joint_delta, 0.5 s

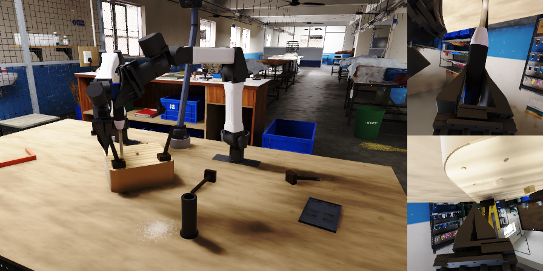R joints 29 4 116 13 77 -11, 422 -65 861, 52 54 -66, -72 69 0, 0. L joints 31 4 86 26 79 -8, 460 32 1047, 67 -61 -43, 69 72 4, 34. Camera 1135 604 1220, -88 -37 -30, -39 92 2

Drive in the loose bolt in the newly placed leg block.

L500500508496500498490
